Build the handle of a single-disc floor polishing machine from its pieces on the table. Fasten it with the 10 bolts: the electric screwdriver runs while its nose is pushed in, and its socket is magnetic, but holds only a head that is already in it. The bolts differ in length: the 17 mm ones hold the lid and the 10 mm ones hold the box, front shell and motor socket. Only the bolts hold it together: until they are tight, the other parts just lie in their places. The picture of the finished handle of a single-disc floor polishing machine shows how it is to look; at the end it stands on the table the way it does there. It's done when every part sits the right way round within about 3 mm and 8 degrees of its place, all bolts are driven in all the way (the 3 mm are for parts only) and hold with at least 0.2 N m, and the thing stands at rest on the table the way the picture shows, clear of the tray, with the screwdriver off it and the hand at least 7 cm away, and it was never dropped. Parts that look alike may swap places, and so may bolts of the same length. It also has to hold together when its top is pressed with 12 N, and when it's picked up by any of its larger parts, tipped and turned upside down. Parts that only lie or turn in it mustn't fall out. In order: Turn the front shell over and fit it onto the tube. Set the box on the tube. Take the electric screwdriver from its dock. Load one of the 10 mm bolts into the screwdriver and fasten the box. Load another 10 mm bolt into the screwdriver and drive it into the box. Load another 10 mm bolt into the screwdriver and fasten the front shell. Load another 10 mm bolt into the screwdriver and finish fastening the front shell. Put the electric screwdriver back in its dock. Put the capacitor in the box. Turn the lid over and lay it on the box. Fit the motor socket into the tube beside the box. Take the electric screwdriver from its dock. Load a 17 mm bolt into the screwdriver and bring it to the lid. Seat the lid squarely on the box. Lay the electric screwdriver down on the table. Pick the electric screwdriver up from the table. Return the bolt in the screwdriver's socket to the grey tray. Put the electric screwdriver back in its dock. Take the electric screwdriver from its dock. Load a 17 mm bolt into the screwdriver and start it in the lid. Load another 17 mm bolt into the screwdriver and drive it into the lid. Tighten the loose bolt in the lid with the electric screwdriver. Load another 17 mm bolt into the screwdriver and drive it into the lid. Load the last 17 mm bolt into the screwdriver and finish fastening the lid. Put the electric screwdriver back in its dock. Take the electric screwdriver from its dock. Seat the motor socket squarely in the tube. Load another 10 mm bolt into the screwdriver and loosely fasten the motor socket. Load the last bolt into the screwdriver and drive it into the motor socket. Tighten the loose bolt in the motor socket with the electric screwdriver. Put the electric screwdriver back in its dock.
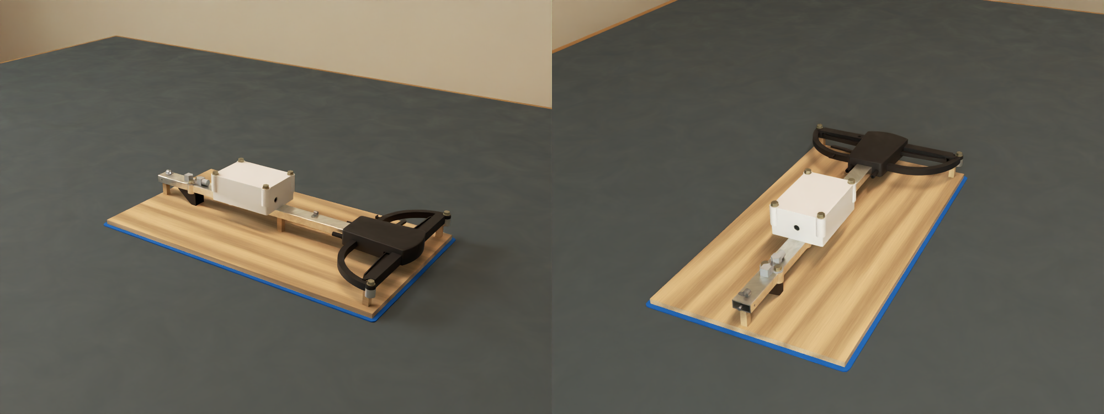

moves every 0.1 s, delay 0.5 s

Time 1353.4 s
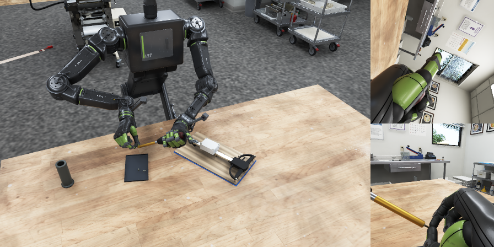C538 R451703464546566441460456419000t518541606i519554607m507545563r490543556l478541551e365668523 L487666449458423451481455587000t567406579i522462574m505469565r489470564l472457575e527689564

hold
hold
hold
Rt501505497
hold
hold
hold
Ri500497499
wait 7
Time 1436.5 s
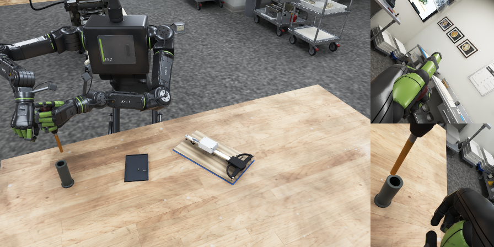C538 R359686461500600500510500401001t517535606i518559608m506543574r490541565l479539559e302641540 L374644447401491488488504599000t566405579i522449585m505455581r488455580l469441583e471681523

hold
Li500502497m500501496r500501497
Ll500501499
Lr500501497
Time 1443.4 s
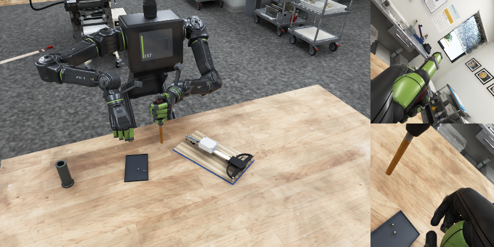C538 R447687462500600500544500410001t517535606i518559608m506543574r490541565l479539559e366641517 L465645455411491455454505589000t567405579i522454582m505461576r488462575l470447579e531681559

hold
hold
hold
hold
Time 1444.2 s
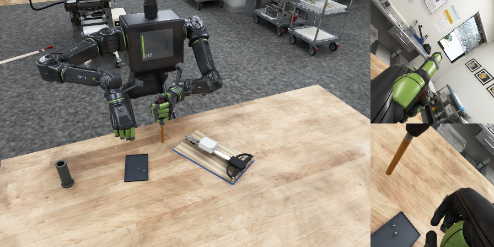C538 R447686463500600500544500410001t517535606i518559608m506543574r490541565l479539559e366641517 L466644455411491455454505589000t567405579i522454582m505461576r488462575l470447579e531681559

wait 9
R503499503500501500500 L504499503
R508500506500503500500 L510500506
R515503510500507500500 L519501511500499500500
R523506515499511500500 L530502518500498500500
R530508520499514500500 L539502524500498499500
R533509522500515501500 L545502527499498499500
R534510523500516501500t500498500i500502500 L547503527499498500500e539505528
R534510522500517500500e543504485 L547504526500498500500r500500497
R534510521500517500500 L546504526500498500500
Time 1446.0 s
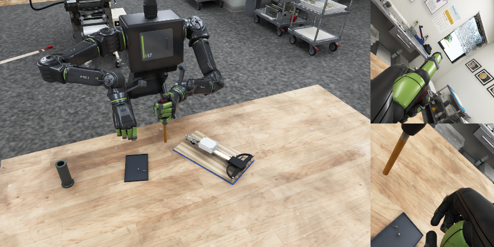C538 R451688465500600500537500407001t517535606i518559608m506543574r490541565l479539559e371642514 L471645458412490454453504588000t567405579i522454582m505461576r488462575l470447579e537684564

R533510521500516500500 L547503526499498500500m500500496
R533512522500516500500 L547505526500498499500
R533509521499517500500e551508496 L546503526500498499500
R533508521500517501500 L545503526499498500500i500501497
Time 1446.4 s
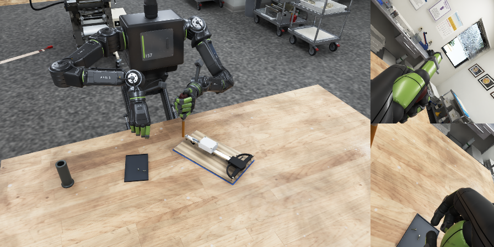C538 R465692474500600500515500401003t517534606i518560608m506543574r490541565l479539559e387644507 L490648468414490451450505586000t567405579i522454582m505461576r488462575l470447579e553687576

R533508521500516501500e552501502 L544505526499498500500
R533510522500516500500e551494505 L544504526500498500500e530479539
R533511521500516500500e551491509 L544505526500498499500r500500497
R532510520500516500500e550494513 L544504527499498499500l501501499
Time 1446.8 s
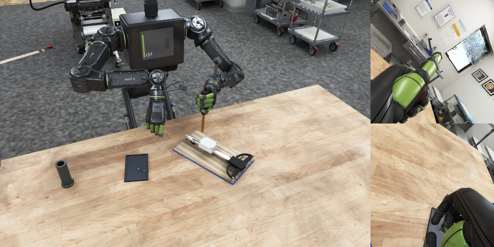C538 R480697483500600500491500400004t517533606i518561608m506543574r490541565l479539559e407648504 L511650479416490447447505585000t567405579i522454582m505461576r488462575l470447579e567685591

R531512521500516500500 L543506526500497499500
R528511519500514500500 L541504525
R522512516500511500500 L539504523500498500500i500501496l500501499e514470529
R514510510499508499500 L534501520r500500497
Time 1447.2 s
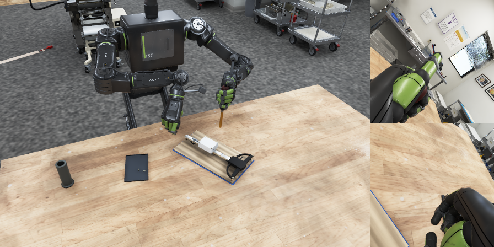C538 R496702493499600500464500407004t517533606i518561608m506543574r490541565l479539559e430647507 L533652491418490444443506582000t567405579i522454582m505461576r488462574l470447579e579677608

R506507505 L522502515500499499500m500500496
R501503501e505499503 L513498509l500501499
Lr500500497
L499498501
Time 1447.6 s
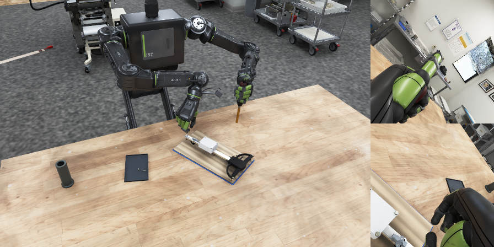C538 R507707500499600500447500415004t517533606i518561608m506543574r490541565l479539559e447650514 L550655501420490442441506580000t567405579i522455582m505461576r488462574l471447579e587664624

hold
Ll500501499
R498499501 Lr500500497
hold
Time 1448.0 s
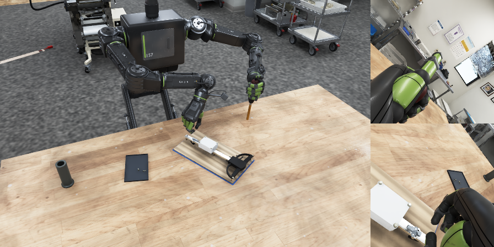C538 R510710502499600500442499418004t517533606i518561608m506543574r490541565l479539559e450651516 L559656506421489440440506579000t567405579i521455581m505461575r488462574l471448578e588659628

hold
hold
R499499501
hold
hold
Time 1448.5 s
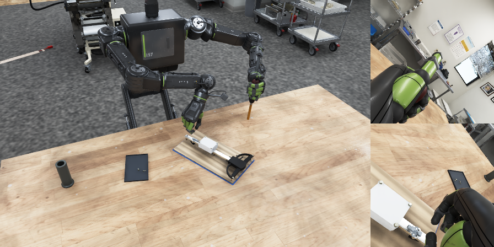C538 R510710502500600500442499418004t517533606i518561608m506543574r490541565l479539559e450651516 L559656506420489440440506579000t567405579i521455581m505462575r488463574l471449578e588659628

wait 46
R498503501
R497508501
R496516500500501500500
R495522500
R496521500
R497517500
R498511501
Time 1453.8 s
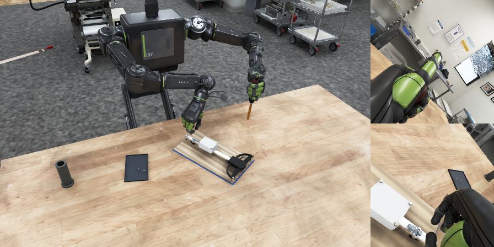C538 R510712502500600500443500418004t517533606i518561608m506543574r490541565l479539559e450652516 L559656506420489440440506579000t567405579i521455581m505462575r488463574l471449578e588659628

R498506502
hold
R499500500
hold
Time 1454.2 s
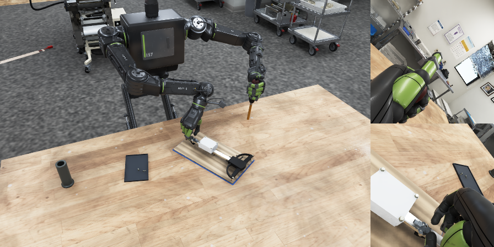C538 R509722502499600500442499419004t517533606i518561608m506543574r490541565l479539559e449658517 L559656506420489440440506579000t567405579i521455581m505462575r488463574l471449578e588659628

hold
Ri499501501
hold
hold
hold
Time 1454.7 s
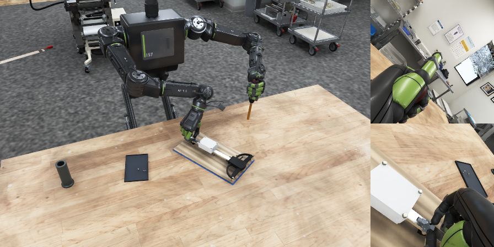C538 R509723502500600500442499419004t517533606i518561607m506543574r490541565l479539559e449659517 L559656506420489440440506579000t567405579i521455581m505462575r488463574l471449578e588659628

Rt500501500i499500501
Rt500505501i500496501
Rt500505500
Ri500495500
Ri500495500
Rt500499500i500497500
Rt500499499i500498499m500500499
Rt501501498i501497498m500500497r500500497l500500497
Rm500500497l501500497
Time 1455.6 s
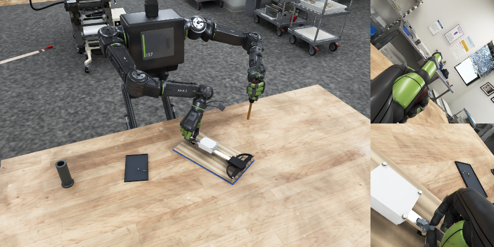C538 R509723502500600499442499419000t517537606i518558608m506543574r490541565l479539559e449658517 L559656506420489440440506580000t567405579i521455581m505462575r488463574l471449578e588659628

Rt501503499i501496499m500500497r500500497
Rt500503499m500500497r500500497l501501498
Ri500497499m500500497l500500498
R498499501m500500497r500500497l500500498
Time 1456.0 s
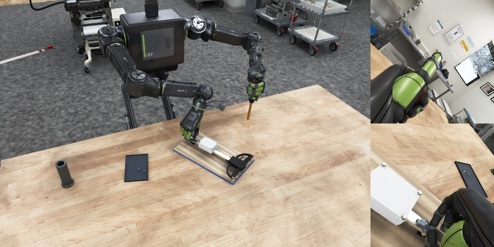C538 R509723502500600499442499419000t517536606i519557608m506543573r490541565l479539559e449659517 L559656506420489440440506580000t567405579i521455581m505462575r488463574l471449578e588659628

Rm500500497l500500498
Rr500501498l500501498
Rm500501498
Rr500501499l500501499
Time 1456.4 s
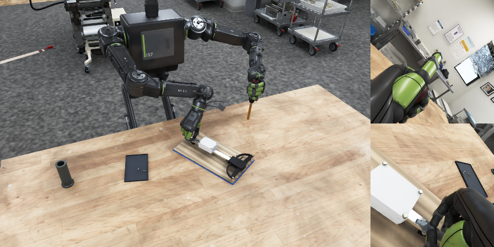C538 R509723502500600500442499419000t518537605i519556607m506543569r490541561l479540555e449659517 L559656506420489440440506579000t567405579i521455581m505462575r488463574l471449578e588659628

Rm500501499r500501499
hold
hold
hold
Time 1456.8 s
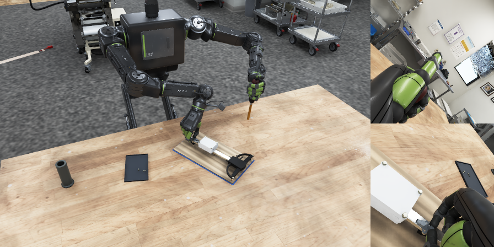C538 R509723502500600500442499419000t518537605i519555607m506544565r490542558l479541552e449659517 L559656506420489440440506579000t567405579i521455581m505462575r488463574l471449578e588659628

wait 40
R499498500
R499497500
R499495501501501500500
R497495501501502499500
R496496501500504499500
R496498502500505500500
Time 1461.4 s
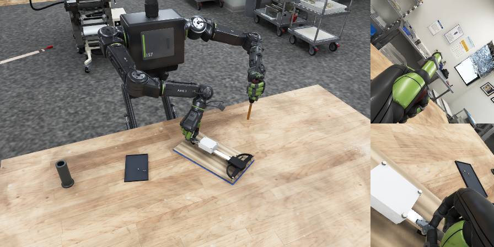C538 R509723502499600500442499419000t518537605i519555607m506545565r490542558l478541552e449659517 L559656506420489440440506579000t567405579i521455581m505462575r488463574l471449578e588659628

R497499502500503500500
hold
hold
hold
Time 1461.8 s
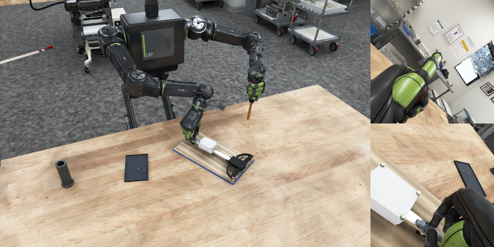C538 R508722502500600500440500420000t518537605i519555607m506545565r490542558l478541552e448658517 L559656506420489440440506579000t567405579i521455581m505462575r488463574l471449578e588659628

hold
hold
hold
hold
